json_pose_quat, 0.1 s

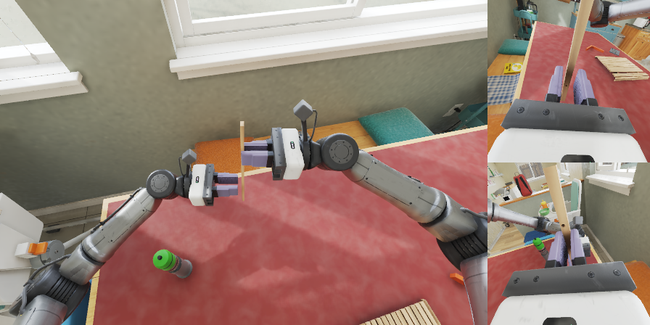R 472 -8 324, 0 100 -1, 100 0 -2, 11. L 470 25 190, 0 -100 0, -100 0 2, 22. Base. Head 0 58. Camera 229 0 674, 54 0 -84, 0 -100 0
{"right": {"position": [0.472, -0.008, 0.324], "rotation": [0.506, -0.506, -0.497, -0.491], "gripper": 0.011}, "left": {"position": [0.470, 0.025, 0.190], "rotation": [0.506, 0.506, -0.493, 0.495], "gripper": 0.022}, "base": [0.000, 0.000, 0.000], "head": [-0.004, 1.006]}

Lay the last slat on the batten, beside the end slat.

{"right": {"gripper": 0.000}, "left": {"position": [0.469, 0.017, 0.189]}, "head": [-0.007, 1.006]}
